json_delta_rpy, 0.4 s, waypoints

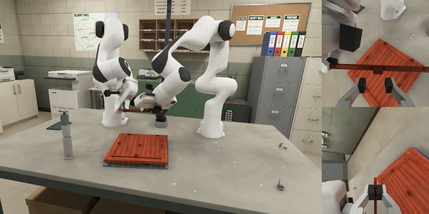R 481 -79 253, 74 32 -59, -32 -60 -73, 4. L 429 13 245, -32 -67 -67, -78 59 -21, 34. Camera 1290 262 494, -95 -20 -25, -21 98 3

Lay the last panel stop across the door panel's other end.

{"right": {"position": {"x": 1.7, "y": 0.5, "z": -3.2}, "rotation": {"roll": -1.3, "pitch": 1.3, "yaw": -1.8}, "grip": 0.00}, "left": {"position": {"x": -11.1, "y": -14.6, "z": -10.6}, "rotation": {"roll": 2.8, "pitch": -0.6, "yaw": -2.7}, "grip": 0.00}}
